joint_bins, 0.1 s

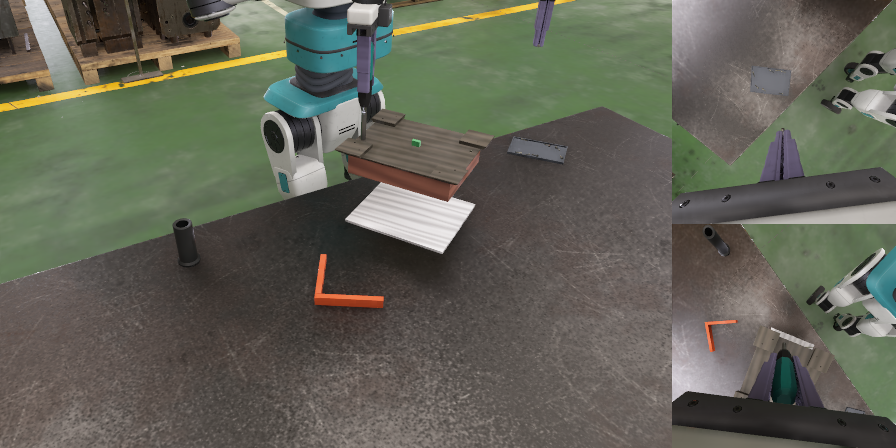R joints 102 55 -83 115 -76 102 -152, 396 -238 316, 0 0 -100, -55 84 0, 27. L joints 69 73 -55 110 -91 106 -15, 400 390 262, -1 1 -100, -76 -65 0, 2. Torso joints 400. Base. Camera 1230 -1032 802, -61 52 -59, 65 76 0

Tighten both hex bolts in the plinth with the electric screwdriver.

128 128 128 128 128 128 128 34 128 128 128 128 128 128 128 0 128 128 128 128
